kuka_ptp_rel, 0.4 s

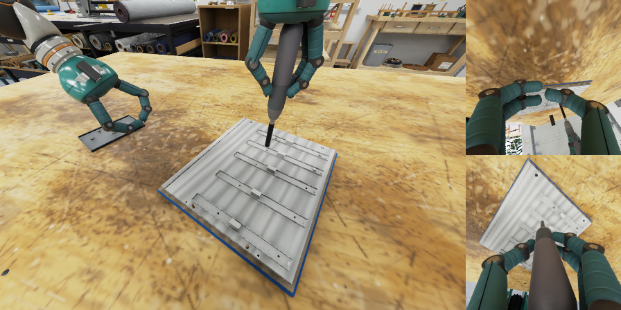R joints 98 27 -81 80 -88 85 -40, 472 16 169, 0 -4 -100, 38 -92 3, 21, tips 0 -18 143, 12 20 145, -12 19 146. L joints 51 82 -65 99 -59 47 -8, 426 297 75, 10 -57 -82, 95 -20 25, 3, tips 0 10 129, 12 -9 131, -12 -9 130. Torso joints 480. Base. Head 15 45. Camera 187 21 277, 68 18 -71, 26 -97 0

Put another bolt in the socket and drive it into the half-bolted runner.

R: PTP_REL {A1 0.13, A2 -0.02, A3 0.01, A4 -0.13, A5 -0.09, A6 -0.01, A7 -0.07}
R: GRIP(5.5)
L: PTP_REL {A1 7.53, A2 1.16, A3 -7.76, A4 -6.55, A5 -12.52, A6 8.12, A7 12.83}
L: GRIP(6.1)
L: SET_thumb({thumb_x 0.0, thumb_y 1.2, thumb_z 0.1})
L: SET_index({index_x 0.0, index_y -1.1, index_z -0.2})
SET_torso({t1 -0.8})
